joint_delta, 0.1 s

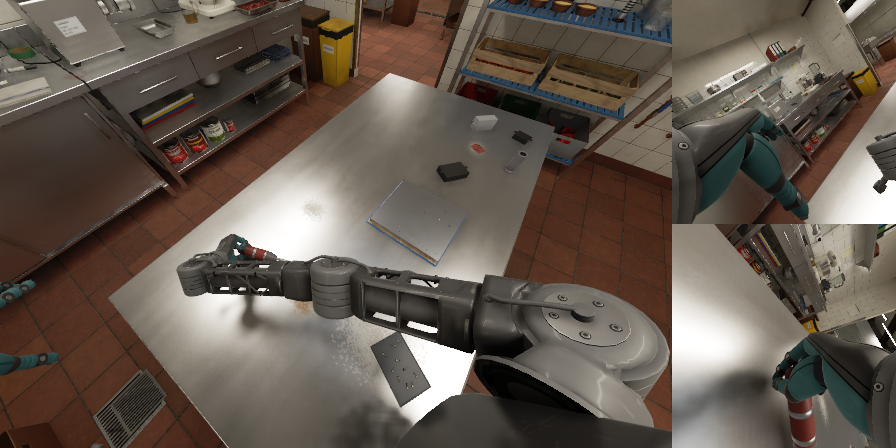R joints 56 -14 -59 31 -9 -87 65, 652 -60 780, -12 -46 -88, 90 -43 11, 0, tips 23 45 122, 26 53 125, 4 50 123, -10 44 55. L joints 26 15 6 125 33 -85 -6, 569 241 1107, 47 -17 -86, -81 29 -50, 96, tips 15 12 123, 21 -106 124, 4 -106 125, -13 -107 122. Torso joints 325. Base. Head -44 58. Camera 209 -49 1475, 38 -37 -85, -70 -71 0

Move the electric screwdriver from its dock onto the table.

R511482503461503512495500t504531482i492478488m501489494r500499502 B500500500
